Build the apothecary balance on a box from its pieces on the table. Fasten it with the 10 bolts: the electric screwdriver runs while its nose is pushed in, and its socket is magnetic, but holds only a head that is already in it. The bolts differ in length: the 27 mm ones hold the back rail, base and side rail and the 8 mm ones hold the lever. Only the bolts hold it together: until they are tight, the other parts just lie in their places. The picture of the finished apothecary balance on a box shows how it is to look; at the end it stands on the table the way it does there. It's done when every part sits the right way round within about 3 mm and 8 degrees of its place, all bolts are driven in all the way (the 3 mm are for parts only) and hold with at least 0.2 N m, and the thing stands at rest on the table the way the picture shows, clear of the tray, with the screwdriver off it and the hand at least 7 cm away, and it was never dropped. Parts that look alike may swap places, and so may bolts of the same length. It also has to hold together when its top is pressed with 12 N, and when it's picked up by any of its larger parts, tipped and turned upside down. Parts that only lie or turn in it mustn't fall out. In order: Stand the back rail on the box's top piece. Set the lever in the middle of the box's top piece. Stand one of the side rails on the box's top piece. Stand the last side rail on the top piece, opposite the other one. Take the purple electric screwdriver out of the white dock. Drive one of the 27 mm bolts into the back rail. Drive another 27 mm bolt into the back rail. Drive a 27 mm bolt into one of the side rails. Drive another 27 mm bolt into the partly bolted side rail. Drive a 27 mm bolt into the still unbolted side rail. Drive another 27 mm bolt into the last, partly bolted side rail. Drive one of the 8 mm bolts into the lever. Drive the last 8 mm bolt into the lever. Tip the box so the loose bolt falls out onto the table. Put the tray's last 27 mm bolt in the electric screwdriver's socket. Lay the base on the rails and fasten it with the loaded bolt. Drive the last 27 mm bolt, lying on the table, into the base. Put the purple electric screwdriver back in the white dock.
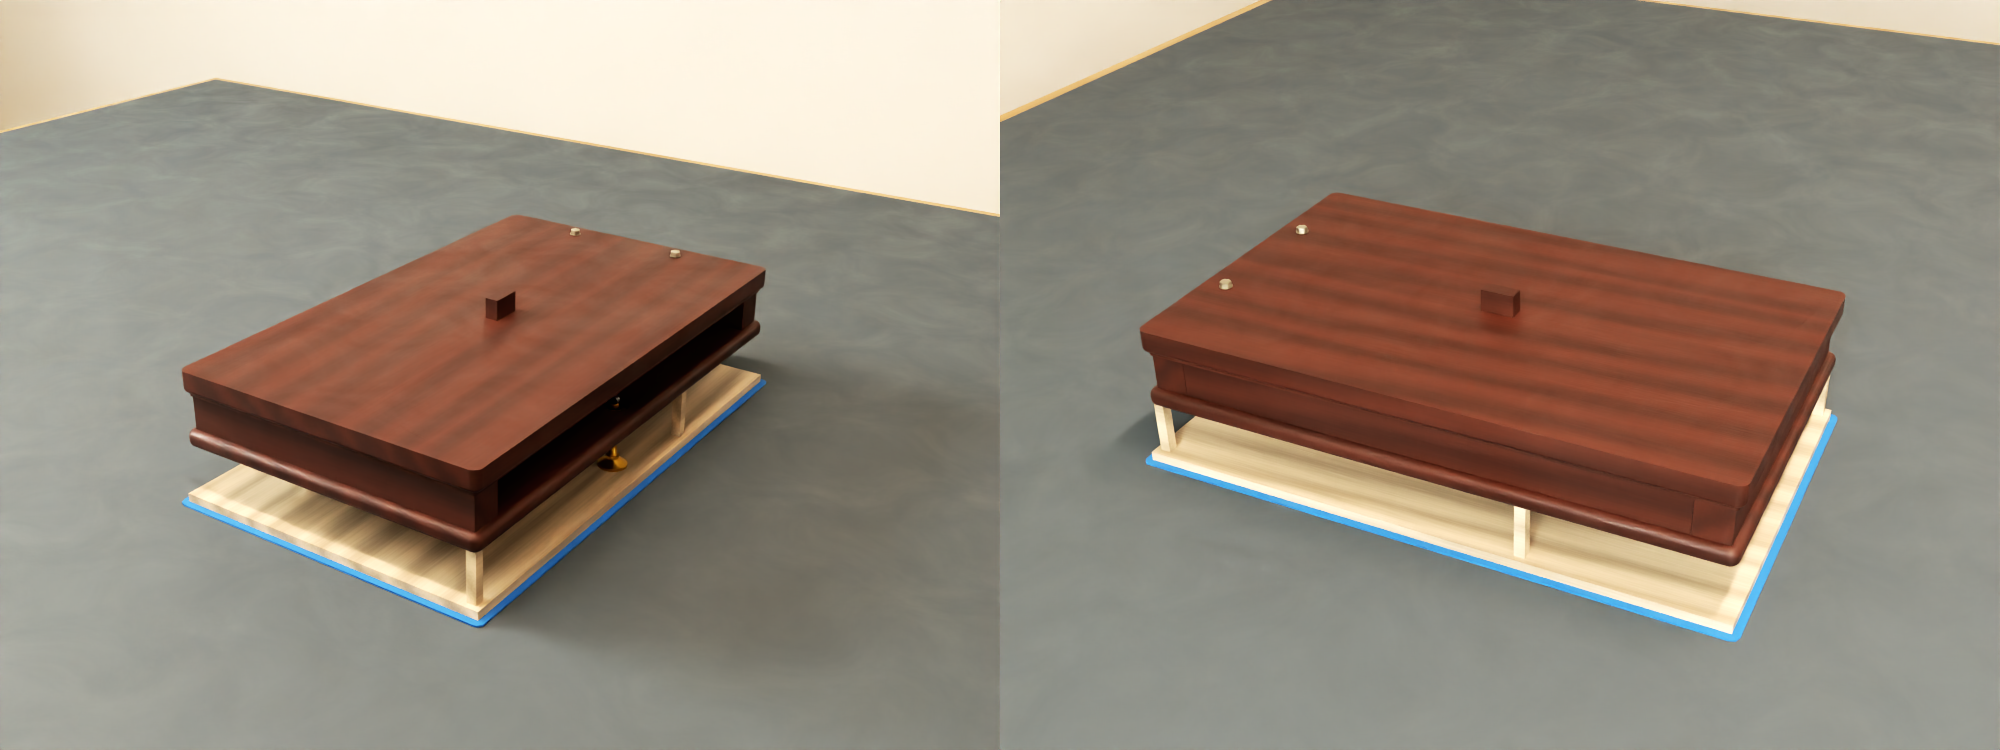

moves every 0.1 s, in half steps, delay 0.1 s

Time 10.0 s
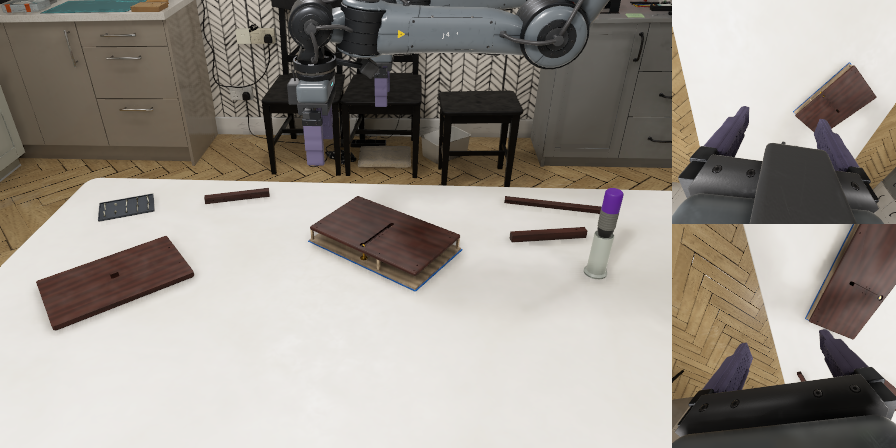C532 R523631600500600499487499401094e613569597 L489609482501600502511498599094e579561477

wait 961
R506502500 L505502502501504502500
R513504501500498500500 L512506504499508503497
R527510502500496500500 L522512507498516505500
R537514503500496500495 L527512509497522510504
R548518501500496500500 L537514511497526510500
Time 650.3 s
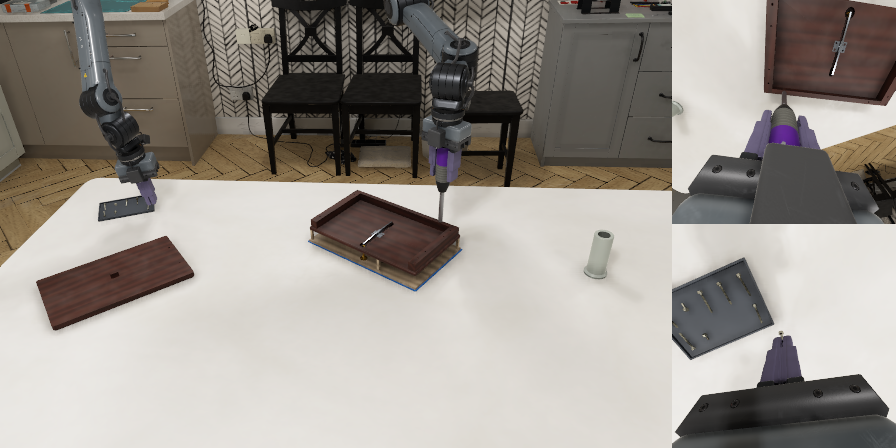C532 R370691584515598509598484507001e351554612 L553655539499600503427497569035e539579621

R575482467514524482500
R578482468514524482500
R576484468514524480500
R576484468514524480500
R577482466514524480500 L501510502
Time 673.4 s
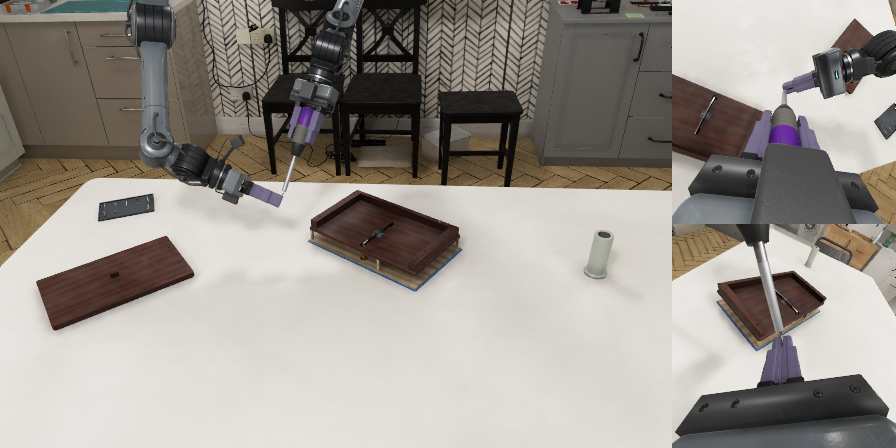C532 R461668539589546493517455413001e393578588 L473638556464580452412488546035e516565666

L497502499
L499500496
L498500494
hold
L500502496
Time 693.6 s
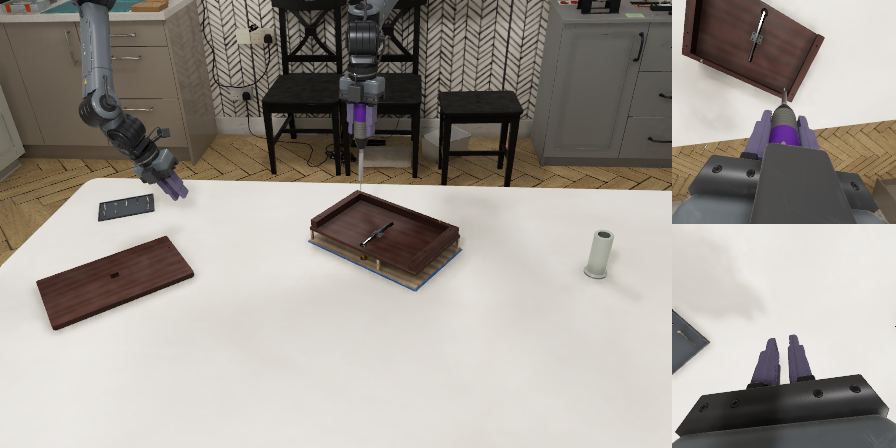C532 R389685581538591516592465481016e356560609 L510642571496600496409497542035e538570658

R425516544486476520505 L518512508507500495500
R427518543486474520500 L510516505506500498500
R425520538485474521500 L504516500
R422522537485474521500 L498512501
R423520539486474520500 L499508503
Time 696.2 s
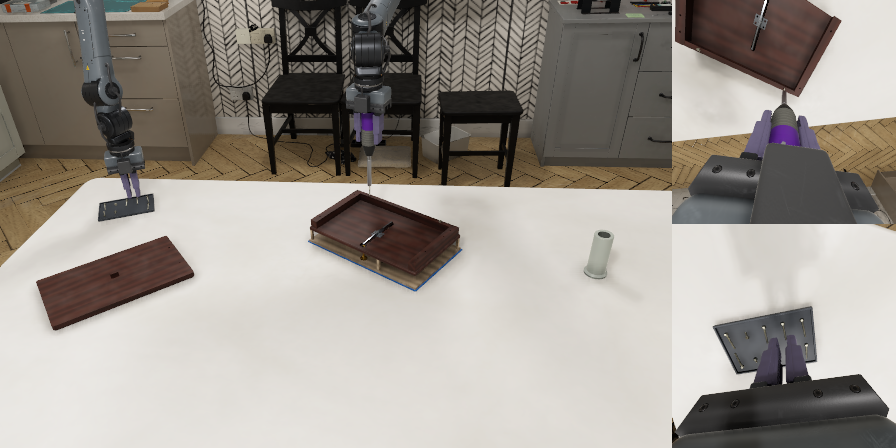C532 R350694600501600500596499528011e350551619 L513647573498600502409497542035e537571657

hold
hold
hold
hold
hold
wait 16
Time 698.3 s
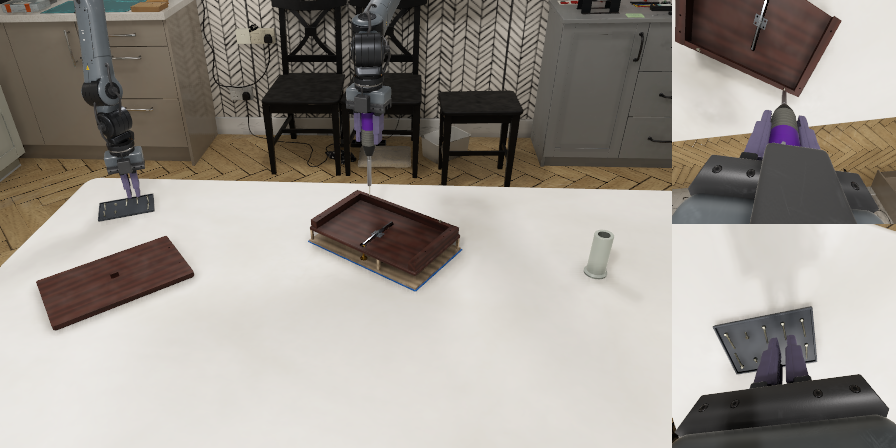C532 R350694600501600500596499528011e350551619 L513647573498600502409497542035e537571657

hold
hold
hold
hold
hold
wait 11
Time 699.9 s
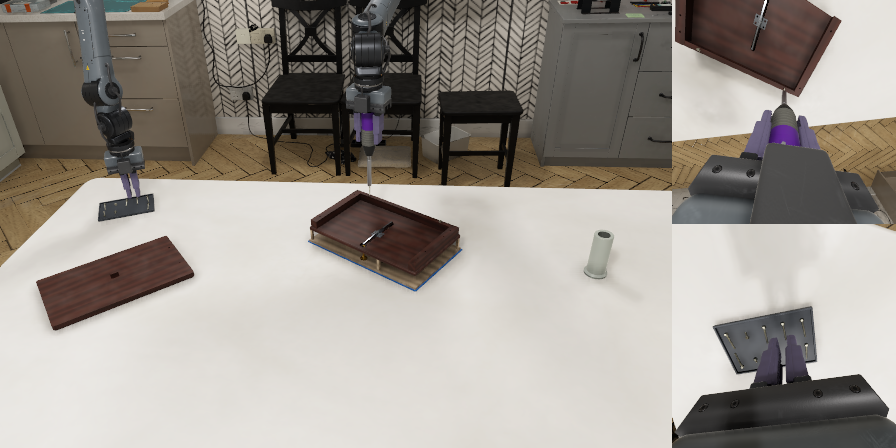C532 R350694600501600500596499528011e350551619 L513647573498600502409497542035e537571657

hold
hold
hold
hold
hold
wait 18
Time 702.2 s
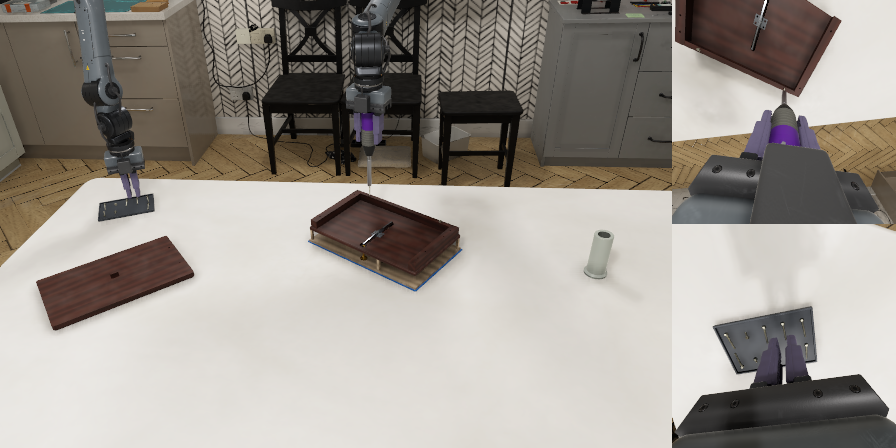C532 R350694600501600500596499528011e350551619 L513647573498600502409497542035e537571657

hold
hold
hold
hold
hold
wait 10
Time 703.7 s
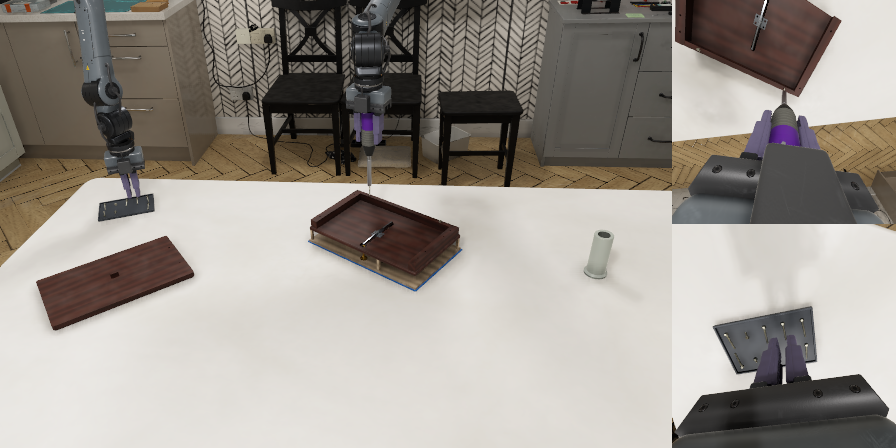C532 R350694600501600500596499528011e350551619 L513647573498600502409497542035e537571657

hold
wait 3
R502502499
R503508501 L504500499
R503516503 L506504500
R503522503 L504504500
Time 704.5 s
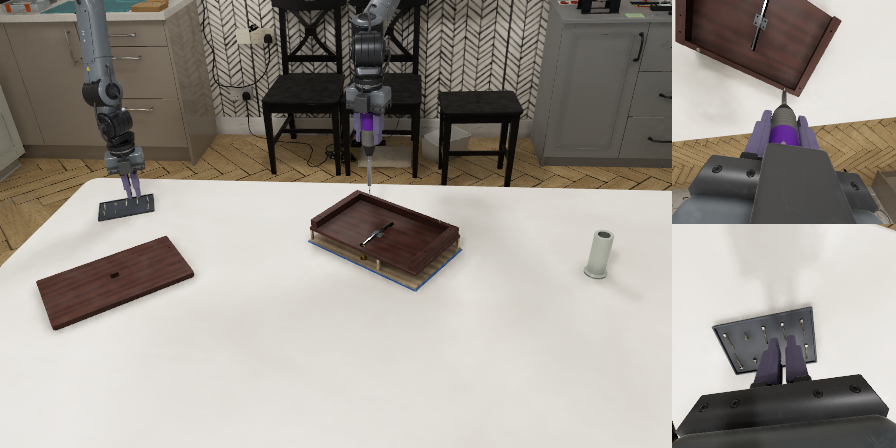C532 R351695600501600501596499528011e350551619 L513647573498600502409498542035e537571657

R503522503 L500502500
R501518502 L500502500
R498514501
R500508500
R500504500
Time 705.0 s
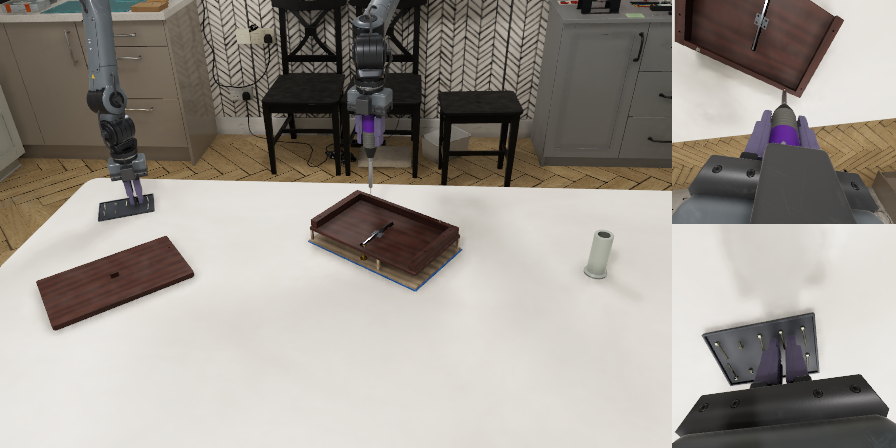C532 R351700601501600500596499528011e354556617 L514649573498600502409497542035e536571657

R498502501
hold
hold
hold
hold
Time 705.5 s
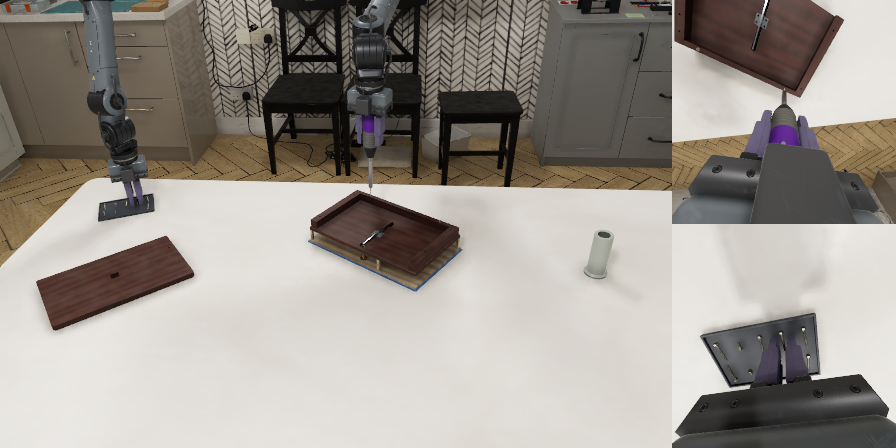C532 R351701601501600500596499528011e355557617 L514649573498600502409498542035e536571657

hold
hold
hold
hold
hold
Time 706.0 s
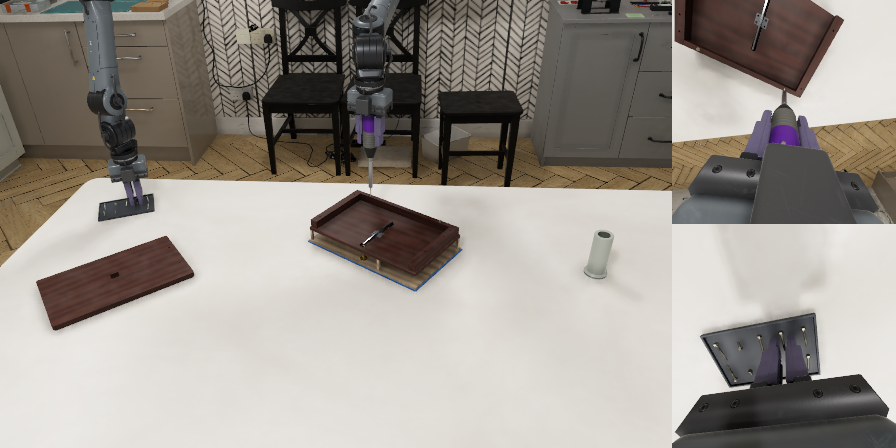C532 R351701601501600500596499528011e355557617 L514649573498600502409497542035e536571657

hold
hold
hold
hold
hold
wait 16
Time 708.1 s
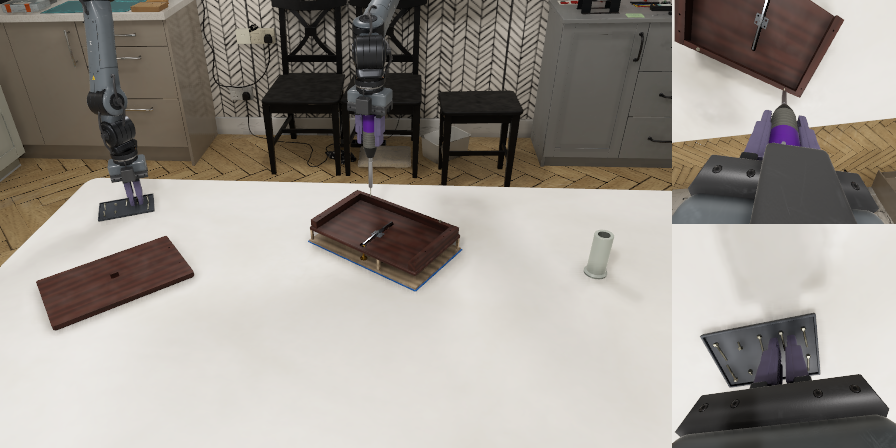C532 R351701601501600500596499528011e355557617 L514649573498600502409497542035e536571657

hold
hold
hold
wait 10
L500502500
L500510500
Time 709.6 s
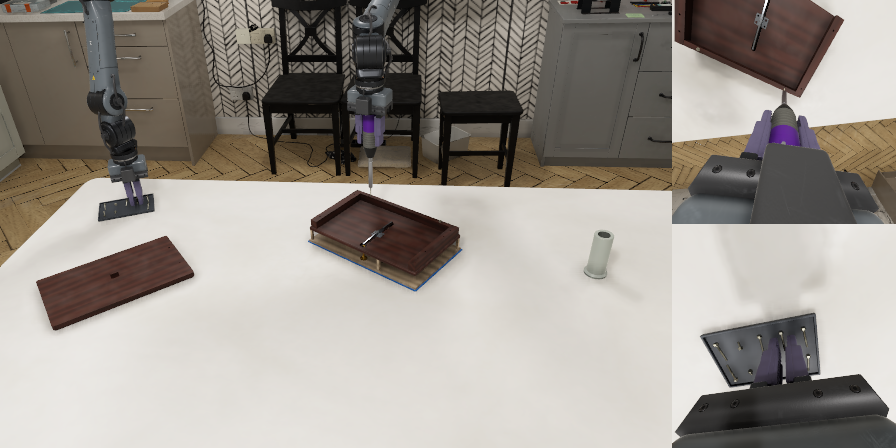C532 R351701601501600500596499528011e355557617 L514649573498600502409497542035e536571657

L500516500
L500516500
L500514500
L500516500
L500516500
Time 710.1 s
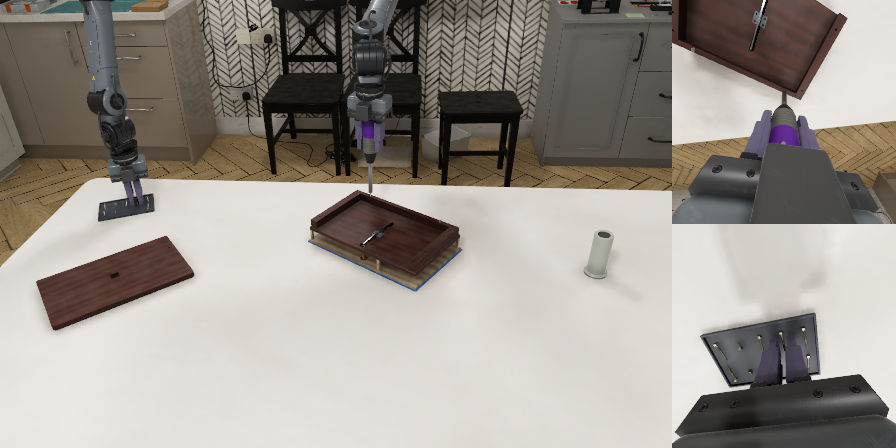C532 R351701601501600500596499528011e355557617 L514653573498600502409498542035e534571656

L500514500
L501512502499500498500
L501510502
hold
hold
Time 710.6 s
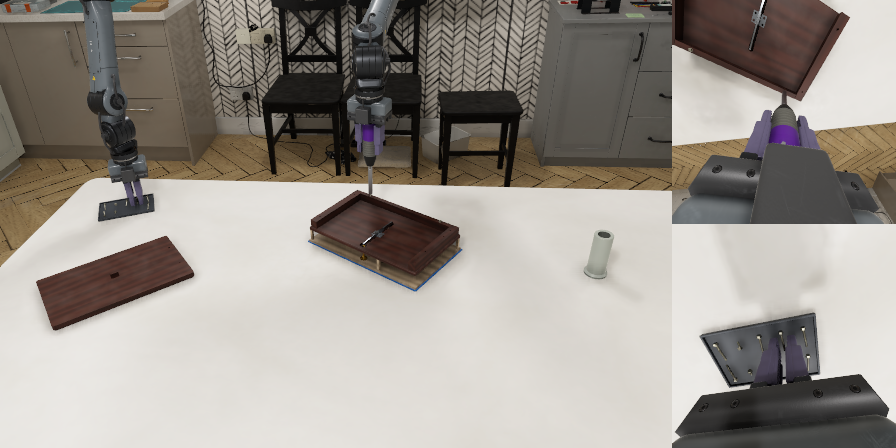C532 R351701601501600500596499528011e355557617 L514654572498600502409498542035e534572655

hold
hold
Le508498499
hold
hold
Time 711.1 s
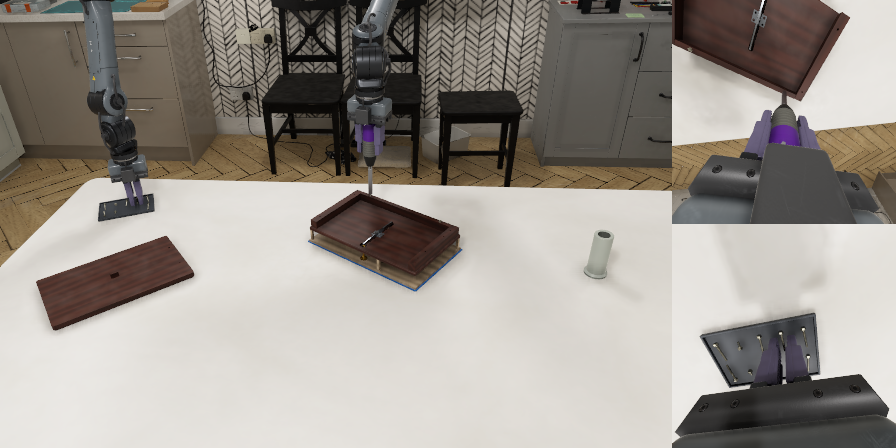C532 R351701601501600500596499528011e355557617 L514654572498600502409498542035e534572655

L501510502
hold
R500500500500500500488
hold
L501512502
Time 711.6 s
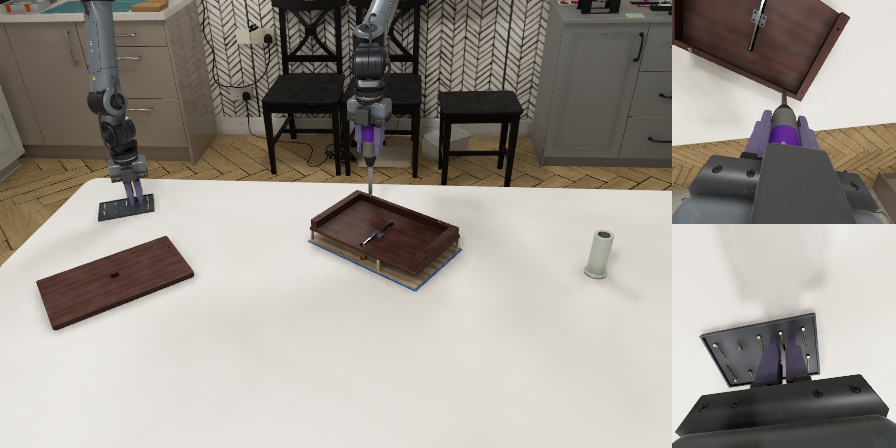C532 R351701601501600500596499528011e355557617 L514654572498600502409498542035e534572655

hold
hold
hold
L503510501
hold
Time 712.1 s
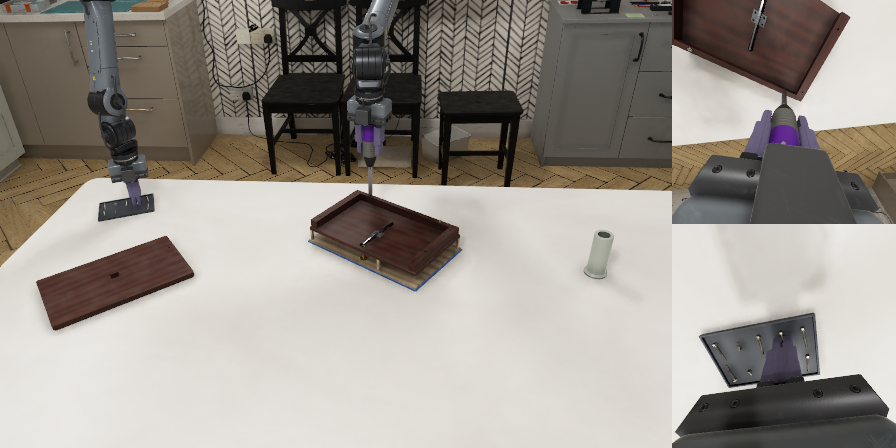C532 R351701601501600500596499528002e355557617 L514655572498600502409498542035e534572655

hold
L501510502
hold
hold
hold
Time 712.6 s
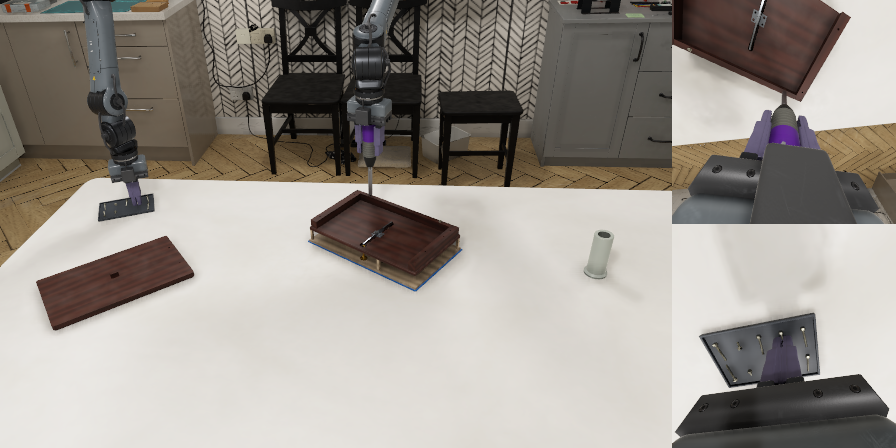C532 R351701601501600500596499528001e355557617 L514655572498600502409498542035e534572655

L501510502
hold
hold
L503510501
hold
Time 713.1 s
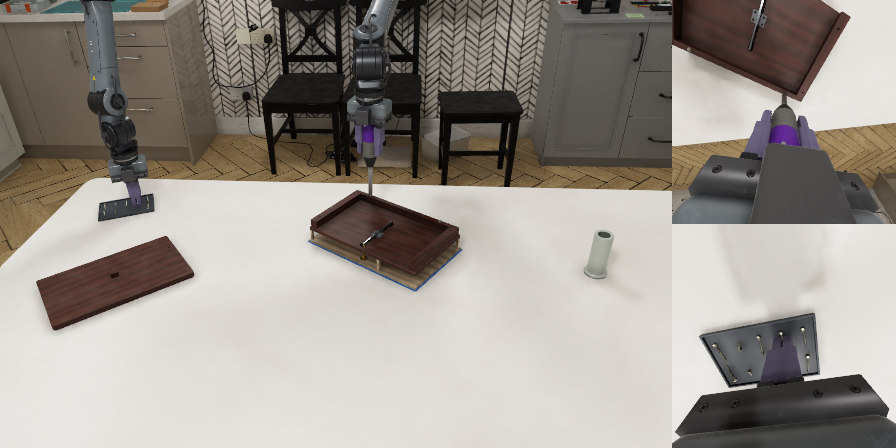C532 R351701601501600500596499528001e355557617 L514655572498600502409498542035e534572655

hold
L501510502
hold
L501512502
R500498500
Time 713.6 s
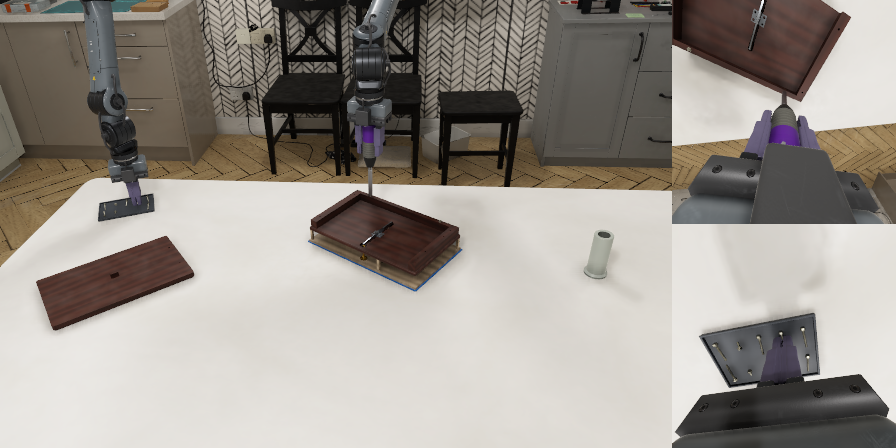C532 R351701601501600500596499528001e355557617 L514655572498600502409498542035e534572655

R497492499
R500484500
R506476500502504499500
R518470495504508494500
R531468492507512491500
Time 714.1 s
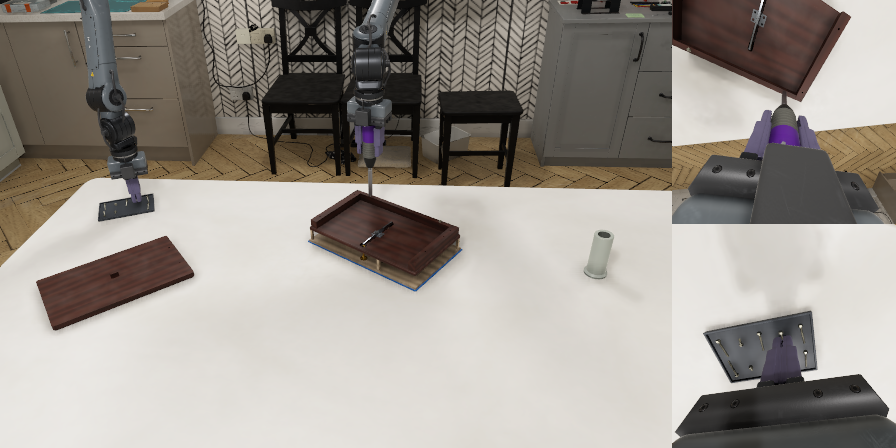C532 R352698601501600501596499527001e353554618 L514655572498600502409497542035e534572655

R544472487510516487500
R557478482511520483500
R563480480512524482500
R567480480514526482500
R570480481514524480500
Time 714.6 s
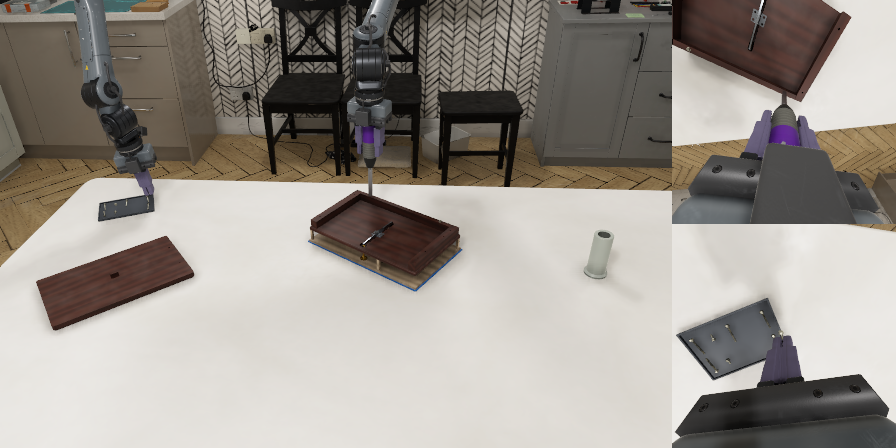C532 R365690597514599509598485509001e350551619 L514655572499600502409498542035e534572655

R571482483514524480500
R570482486515524479500e508514488 L503510501
R565480485515524479500
R564476482514526482500 L501512502
R564478482514526482500
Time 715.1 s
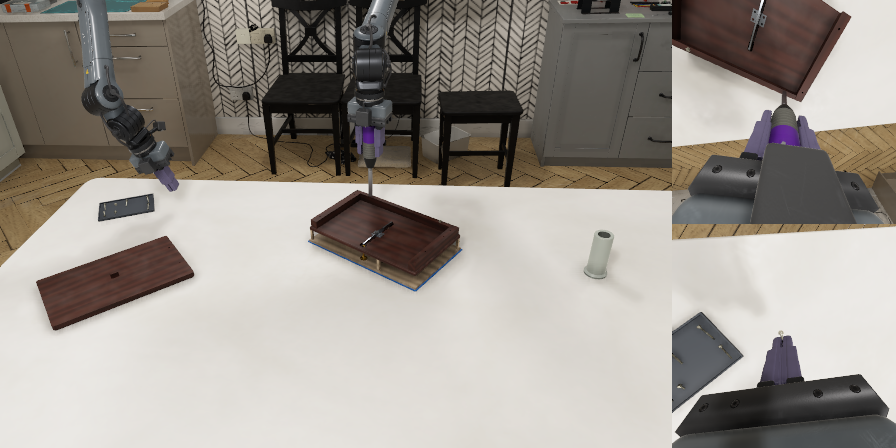C532 R384685592536592516593467483001e352555616 L514655572498600502409497542035e534572655

R566480481514524480500
R566480481514524480500 L501510502
R568480482514524482500
R566478483514524482500
R564476482514526480500
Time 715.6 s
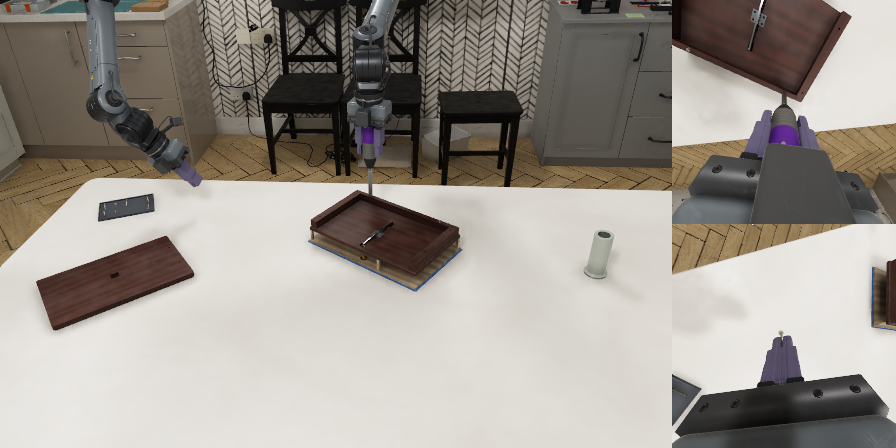C532 R403679587555582517578455457001e358559615 L514656572498600502409498542035e534572655

R563478480514526480500
R563480480514524482500 L503510501
R567478478514524482500 L503510501
R568478476512524482500
R566480476512524482500
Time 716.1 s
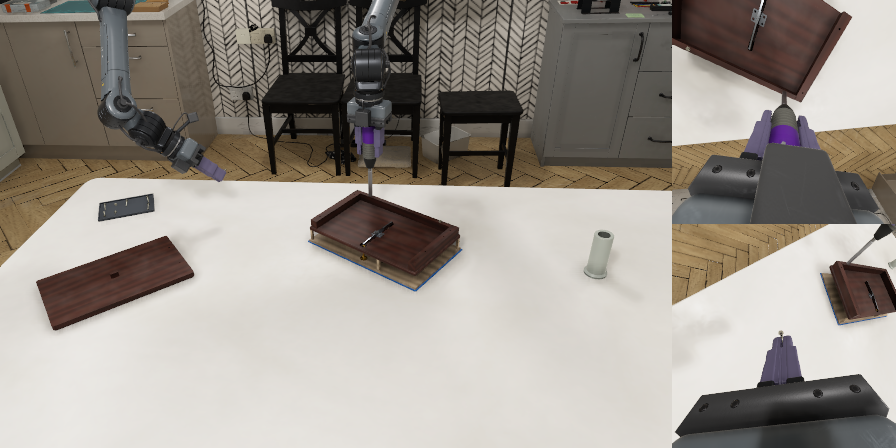C532 R421673582573568511556450434001e365565616 L514656572498600502409497541035e534572655

R564480477514526480500
R563480475514526480500
R562478476512524482500 L503512501
R552480480511520485500
R542486486510516487500
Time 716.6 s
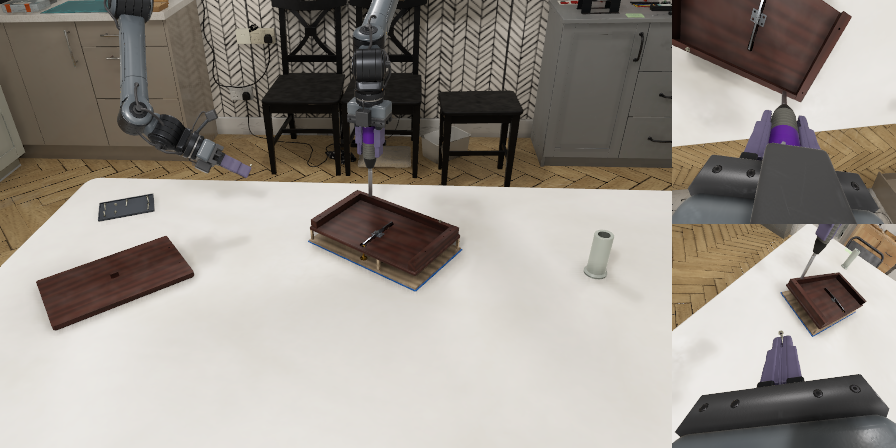C532 R439667575585553500529452417001e374569617 L514656572498600502409498542035e534572655

R530490488507512491500 L501510502
R517494493504508494500
R506496498
hold
R499500498
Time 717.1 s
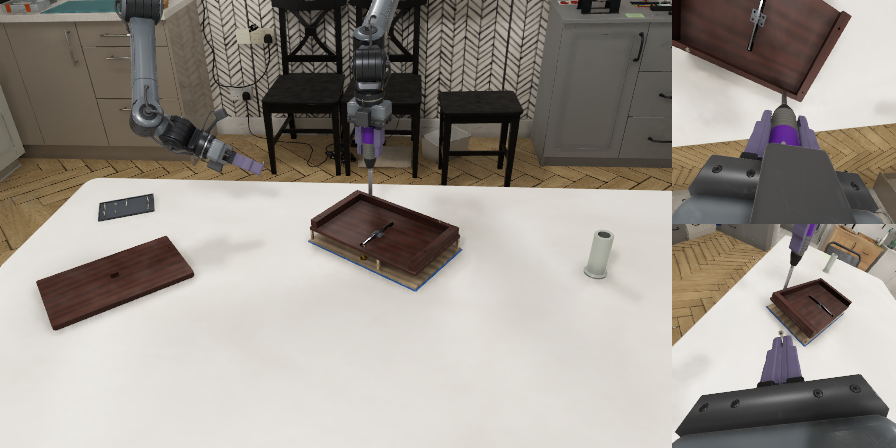C532 R447664573588546494517455412001e379571618 L514656572498600502409497542035e534572655

hold
hold
L503512501
hold
hold
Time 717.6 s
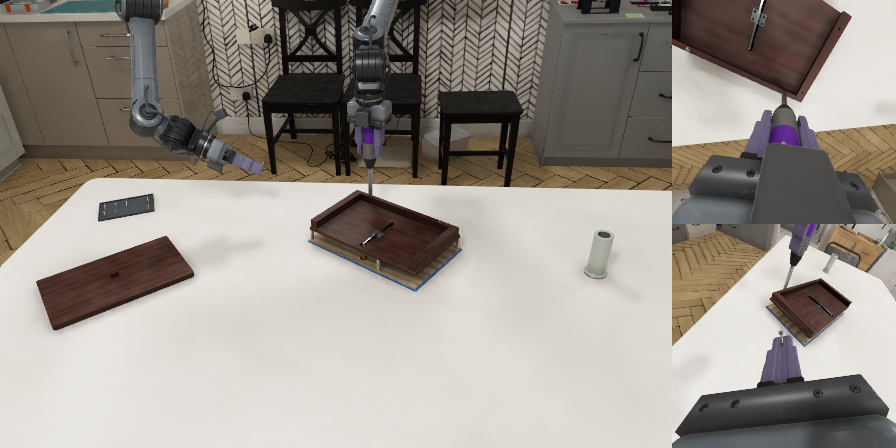C532 R447664573588546494518455412001e379571618 L514656573499600502409498542035e534572655

L501510502
hold
hold
hold
hold
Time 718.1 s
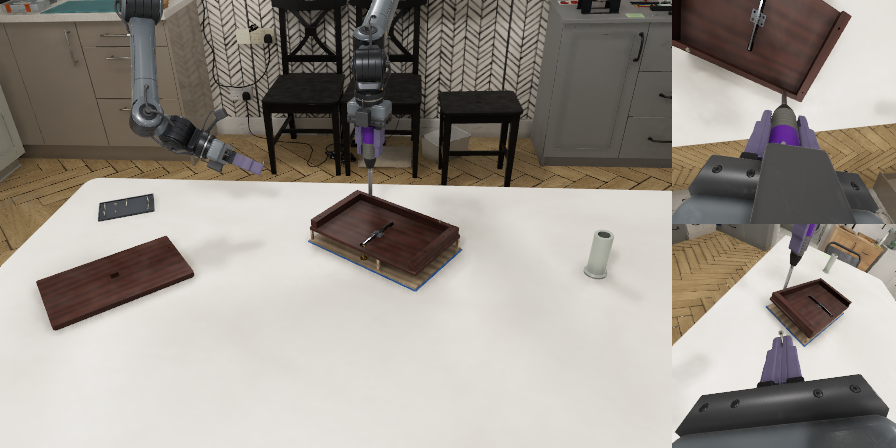C532 R447664573588546494518455412001e379571618 L514656572498600502409497542035e534572655

hold
hold
L503512501
hold
L503510501
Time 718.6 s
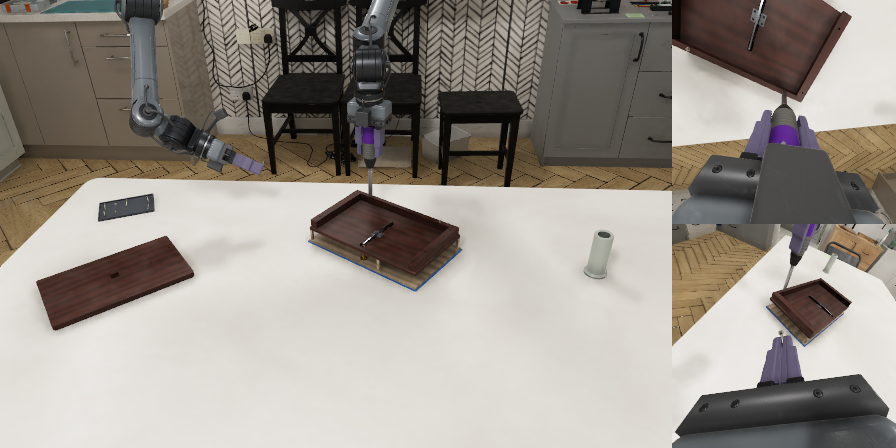C532 R447664573588546494518455412001e379571618 L514656572499600502409498542035e534572655

hold
hold
hold
L503512501
hold
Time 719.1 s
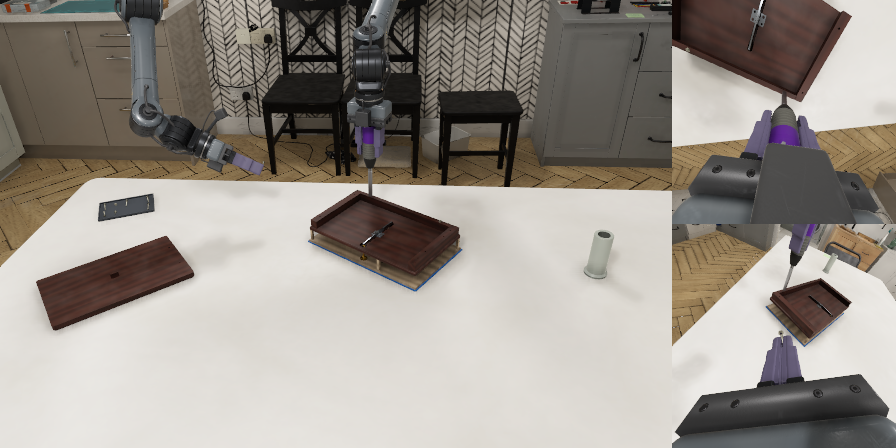C532 R447664573588546494518455412001e379571618 L514656572498600502409497542035e534572655

hold
L501510502
hold
hold
L502506499
